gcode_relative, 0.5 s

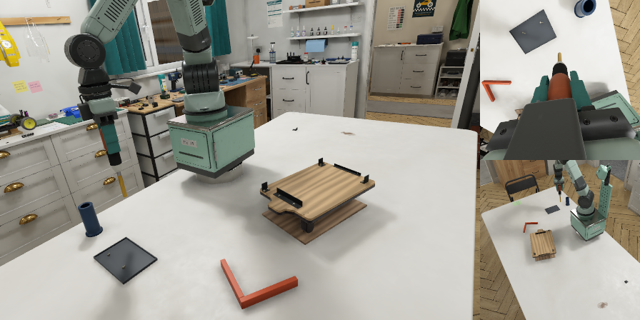R 36 -418 275, 0 0 -100, -95 32 0, 34. Camera 717 -763 517, -57 71 -41, 80 59 -8

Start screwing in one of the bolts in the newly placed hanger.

G91 G1 X97.3 Y71.4 Z1.0 A0.0 B0.0 C0.0 S24.3
